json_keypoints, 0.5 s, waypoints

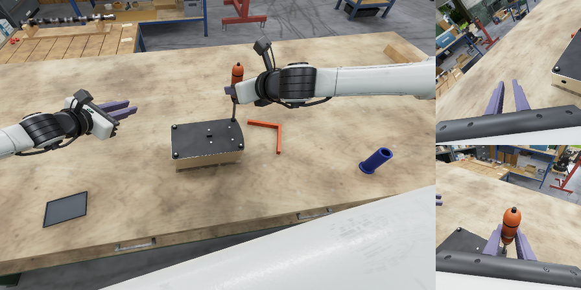R 589 -200 973, 78 16 -60, 19 -98 -1, 32. L 669 127 908, 70 -50 -51, -70 -64 -32, 22. Base. Head -16 55. Camera 139 -20 1356, 56 -16 -81, -28 -96 0
{"right": {"points": [494.7, -219.0, 1045.2, 583.8, -174.9, 973.3, 593.8, -225.5, 973.0]}, "left": {"points": [585.7, 187.4, 969.5, 654.6, 113.6, 901.3, 684.0, 140.5, 914.8]}, "base": [0.0, 0.0, 0.000], "head": [-0.280, 0.953]}

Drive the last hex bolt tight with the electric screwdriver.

{"right": {"points": [494.3, -219.7, 1038.4, 585.5, -191.7, 964.9, 589.3, -211.3, 964.8]}, "left": {"points": [586.4, 187.2, 968.8, 655.2, 113.3, 900.5, 684.6, 140.3, 914.0]}, "base": [0.0, -0.2, -0.001], "head": [-0.279, 0.953]}
